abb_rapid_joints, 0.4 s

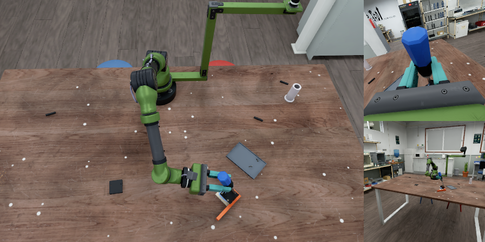R joints 7 51 15 83 -72 -84 -106, 529 237 182, 13 99 -10, 99 -14 -4, 33. Camera 773 56 1013, -51 4 -86, 4 100 2
MoveAbsJ [7.4,50.7,15.1,83.1,-72.0,-83.9,-106.0], vmax, fine, tool0;
g_MoveTo 32.5;

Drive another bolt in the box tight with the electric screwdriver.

MoveAbsJ [0.3,41.8,9.4,83.5,-81.5,-76.9,-97.8], vmax, fine, tool0;
g_MoveTo 0.3;
